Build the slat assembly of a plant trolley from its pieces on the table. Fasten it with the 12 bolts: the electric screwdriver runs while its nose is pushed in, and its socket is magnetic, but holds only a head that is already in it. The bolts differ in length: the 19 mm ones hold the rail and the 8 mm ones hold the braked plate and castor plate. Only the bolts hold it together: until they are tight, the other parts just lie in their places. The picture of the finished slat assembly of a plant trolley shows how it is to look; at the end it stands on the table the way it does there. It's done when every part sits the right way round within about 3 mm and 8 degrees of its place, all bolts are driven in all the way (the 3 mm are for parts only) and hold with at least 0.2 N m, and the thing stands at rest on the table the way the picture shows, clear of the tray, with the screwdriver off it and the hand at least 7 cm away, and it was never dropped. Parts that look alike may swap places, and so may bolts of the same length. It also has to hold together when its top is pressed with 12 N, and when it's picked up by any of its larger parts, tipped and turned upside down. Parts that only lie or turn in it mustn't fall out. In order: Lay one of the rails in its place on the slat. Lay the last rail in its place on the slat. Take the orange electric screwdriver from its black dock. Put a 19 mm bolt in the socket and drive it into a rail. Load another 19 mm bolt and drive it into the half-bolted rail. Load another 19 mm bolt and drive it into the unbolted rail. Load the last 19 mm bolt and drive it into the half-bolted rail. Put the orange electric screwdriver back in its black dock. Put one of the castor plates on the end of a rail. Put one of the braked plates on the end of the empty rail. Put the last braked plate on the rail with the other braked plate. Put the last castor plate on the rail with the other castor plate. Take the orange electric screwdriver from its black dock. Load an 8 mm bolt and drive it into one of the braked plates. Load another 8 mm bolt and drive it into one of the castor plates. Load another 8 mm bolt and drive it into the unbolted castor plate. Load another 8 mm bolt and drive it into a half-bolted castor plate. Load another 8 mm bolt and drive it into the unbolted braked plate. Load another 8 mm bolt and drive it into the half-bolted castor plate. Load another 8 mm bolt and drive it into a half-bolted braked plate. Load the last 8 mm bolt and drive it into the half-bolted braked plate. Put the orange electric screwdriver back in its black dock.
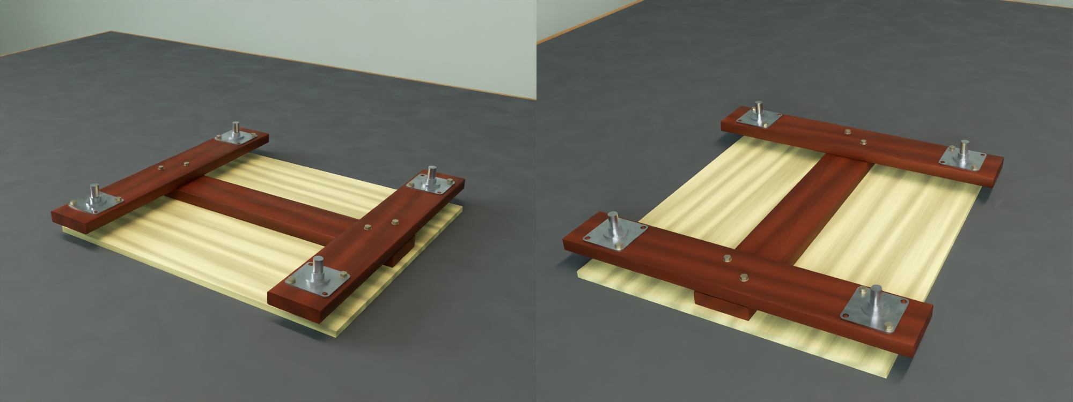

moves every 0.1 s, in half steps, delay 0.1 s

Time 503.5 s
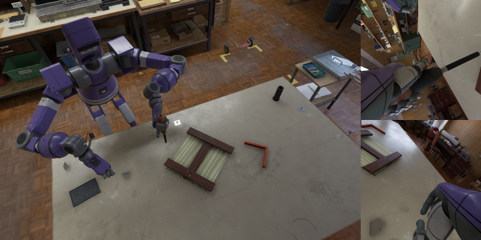C553 R402738354500600500583500445005t518533606i518561608m506544574r490540566e310708382 L481703390581534452554490584000t566404578i521470574m505474566r489475561e488694498

hold
hold
hold
hold
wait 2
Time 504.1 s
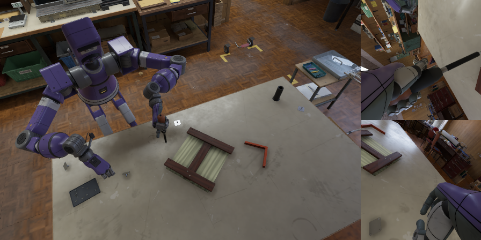C553 R402738354500600500583500445005t518533606i518561608m506544574r490540566e310708382 L481703390581534452554490584000t566404578i521470574m505474566r489475561e488694498

hold
L505502504500498500500
L515506510500496500500
L534510521501494502500
L552512529501490502500
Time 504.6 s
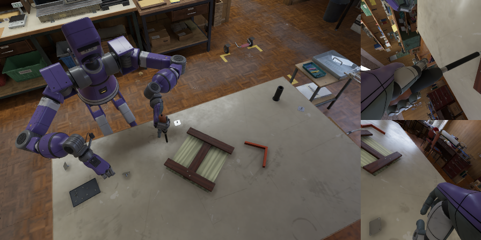C553 R402738354500600500583500445005t518533606i518561608m506544574r490540566e310708382 L484704391582533453552490585000t566404578i521470574m505474566r489475561e488694499

L570516538501486502500
L582520545500484500500
L591522549500482500500
L594524550500480500500e499496550
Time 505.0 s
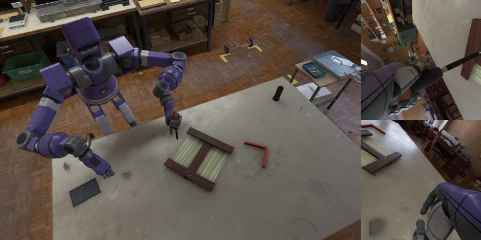C553 R402738354500600500583500445005t518533606i518561608m506544574r490540566e310708382 L499708400586533462543490590000t566404578i521470574m505474566r489475561e489695508

L594524550501480502500
L593524553503482501500
L588524551501482502500
L585522550500482500500
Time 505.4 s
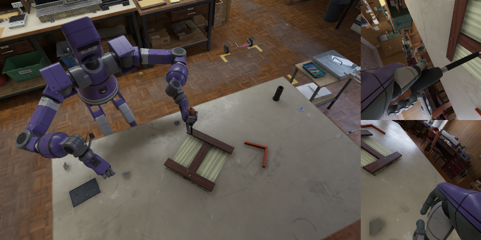C553 R402738354500600500583500445005t518533606i518561608m506544574r490540566e310708382 L520714411591534475530490595000t566404578i521470574m505474566r489475561e488695518

L574524542500484500500
L566526535500486500500
L548534527500490500500
L533540519500492500500
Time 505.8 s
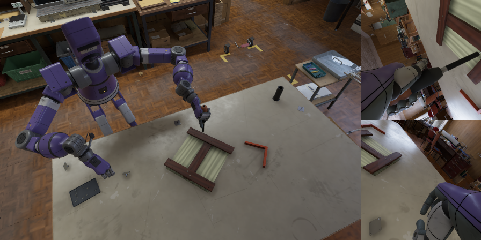C553 R402738354500600500583500445005t518533606i518561608m506544574r490540566e310708382 L536719420593534485519490598000t566404578i521470574m505474566r489475561e488696524

L518542509
L508540503e501508497
Re501496497 L503532501
L500520500
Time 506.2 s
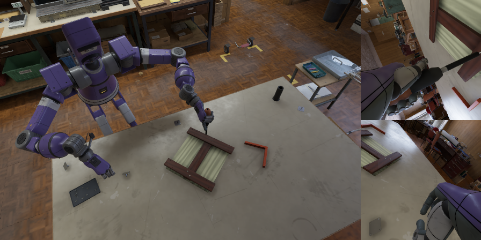C553 R402738354500600500583500445005t518533606i518561608m506544574r490540566e310708382 L539727422593533487517490598000t566404578i521470574m505474566r489475561e487699524

L500508500
hold
hold
hold
